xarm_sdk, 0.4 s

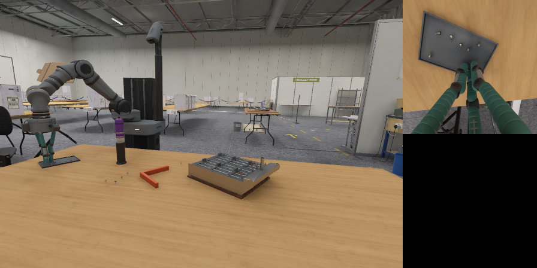R 585 -122 776, 0 2 -100, 83 55 1, 9. Base. Camera 1300 749 1086, -96 -18 -19, -19 98 2
arm.set_servo_cartesian([585.1, -121.8, 775.7, 179.3, -0.9, 123.4])
arm.set_gripper_position(62)
base.move(0.0, 0.0, 0.0)

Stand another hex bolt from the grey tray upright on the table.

arm.set_servo_cartesian([585.7, -122.2, 790.7, 179.3, -0.9, 123.4])
arm.set_gripper_position(54)
